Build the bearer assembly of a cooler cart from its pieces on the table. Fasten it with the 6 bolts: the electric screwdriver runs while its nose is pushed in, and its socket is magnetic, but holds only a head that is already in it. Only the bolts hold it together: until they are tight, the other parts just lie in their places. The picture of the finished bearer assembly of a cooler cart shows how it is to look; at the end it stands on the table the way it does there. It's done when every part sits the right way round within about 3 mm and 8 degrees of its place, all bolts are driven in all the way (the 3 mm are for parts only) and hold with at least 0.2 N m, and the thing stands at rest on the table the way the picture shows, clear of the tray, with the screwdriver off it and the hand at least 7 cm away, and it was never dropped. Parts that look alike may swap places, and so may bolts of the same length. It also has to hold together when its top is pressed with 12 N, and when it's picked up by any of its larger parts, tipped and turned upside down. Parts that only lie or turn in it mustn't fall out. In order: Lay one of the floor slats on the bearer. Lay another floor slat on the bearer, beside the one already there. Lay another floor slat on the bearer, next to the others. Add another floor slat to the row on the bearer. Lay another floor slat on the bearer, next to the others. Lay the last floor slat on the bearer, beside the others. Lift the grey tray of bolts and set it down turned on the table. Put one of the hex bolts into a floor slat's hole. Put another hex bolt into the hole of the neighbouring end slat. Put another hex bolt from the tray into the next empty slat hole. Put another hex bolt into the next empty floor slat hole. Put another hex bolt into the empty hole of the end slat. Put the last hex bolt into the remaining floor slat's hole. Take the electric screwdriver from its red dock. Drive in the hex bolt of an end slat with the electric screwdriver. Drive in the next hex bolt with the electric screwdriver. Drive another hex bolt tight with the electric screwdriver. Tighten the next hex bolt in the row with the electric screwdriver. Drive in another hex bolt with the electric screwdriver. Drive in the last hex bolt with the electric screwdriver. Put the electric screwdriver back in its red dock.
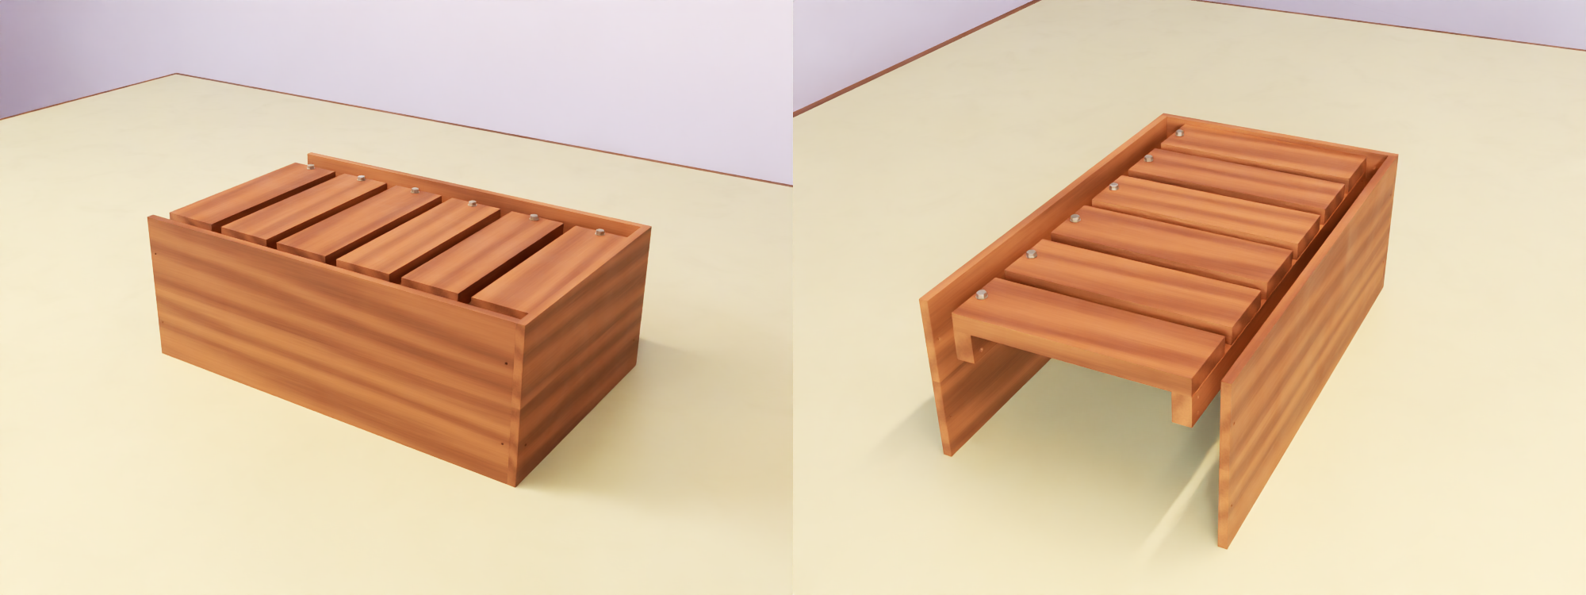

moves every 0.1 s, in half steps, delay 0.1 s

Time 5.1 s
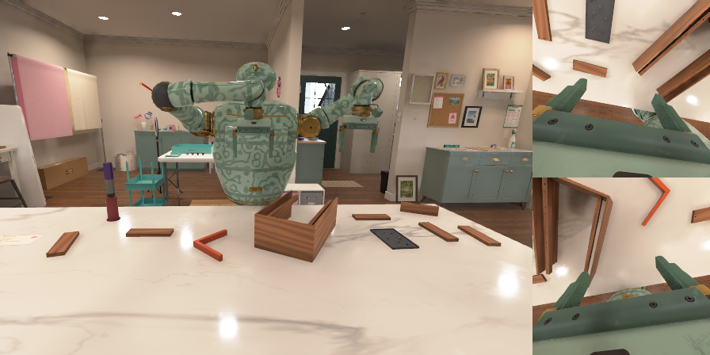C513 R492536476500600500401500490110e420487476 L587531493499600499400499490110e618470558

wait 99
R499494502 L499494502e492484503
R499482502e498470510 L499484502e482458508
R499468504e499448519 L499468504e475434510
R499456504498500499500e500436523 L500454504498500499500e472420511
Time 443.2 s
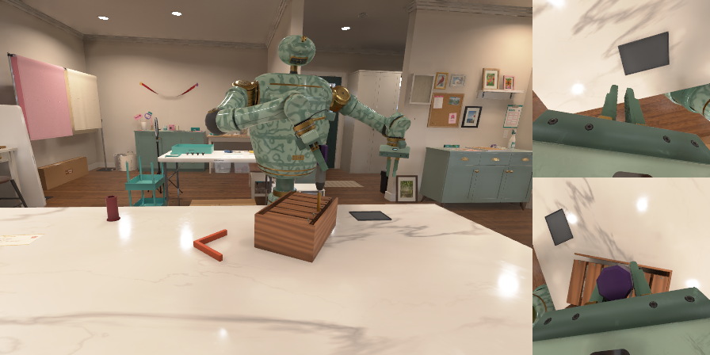C513 R550541455547588496493499400030e460506488 L637559526499600499408499538013e661513593

R500502500
R500498500
R491498501500500494500
R480500503498500484500
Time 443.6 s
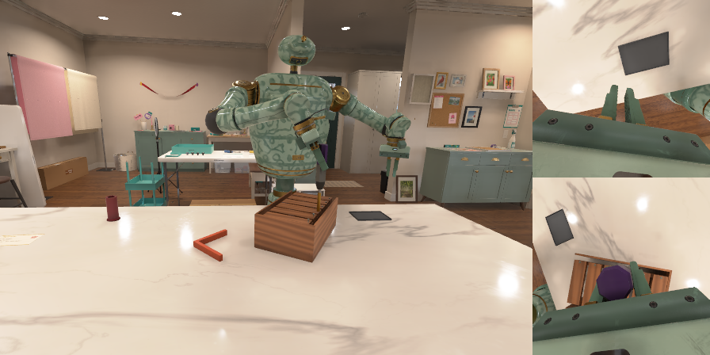C513 R550540455548587496493499400030e459506488 L637559526499600499408499538013e661513593

R473502503498500478500
R471502502499500480500
R473504503500500483500
R473506503500500483500
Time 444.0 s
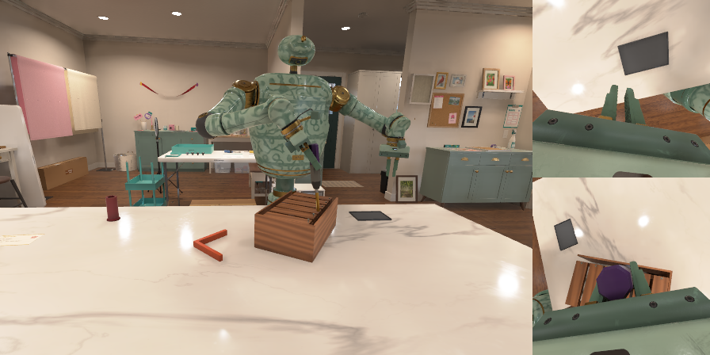C513 R543540456563577494492499400030e449511494 L637559526498600499408499538013e661513593

R473506503498500482500
R473508503499500480500
R473508503500500483500
R476508501499500485500
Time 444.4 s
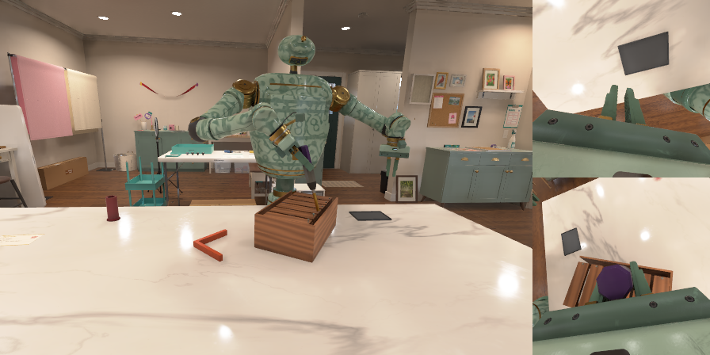C513 R539541456574567494492499400030e440515500 L637559526499600499408499538013e661513593

R485502501501500492500
R494496500501498498500
R497494501
R497490501
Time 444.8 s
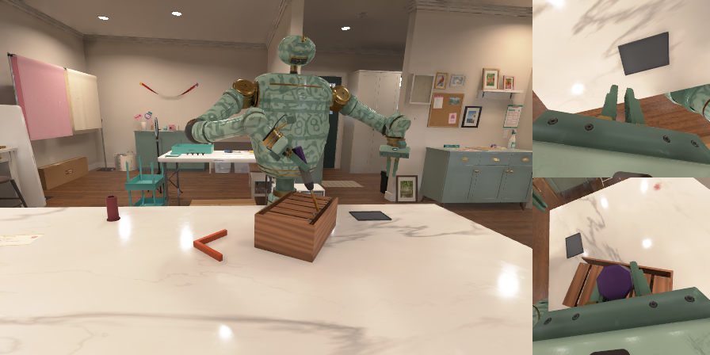C513 R537541456576564494493500400030e438516502 L637559525499600499408499538013e661513593

R496484499
R497480492499500502500
R497484480
R495488468500500504500
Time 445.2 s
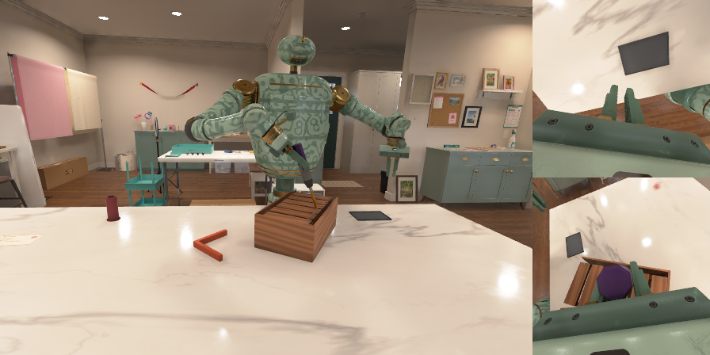C513 R536538454575565494493499400030e438514501 L637559526499600499408499538013e661513593

R492490458500500506500
R491490456500502506500
R492492465500502506500
R496494477
